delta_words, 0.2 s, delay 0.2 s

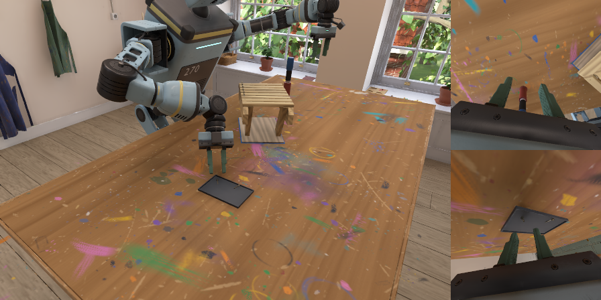R -15 515 761, 8 75 -66, 99 -1 11, 30. L 452 281 1410, 0 100 -1, -91 0 -42, 52. Base. Camera 563, 1 50 86, 100 -2 0

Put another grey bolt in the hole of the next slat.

R down 15 away 4 tipnear 3 L down 1 tipaway 0 B500500500
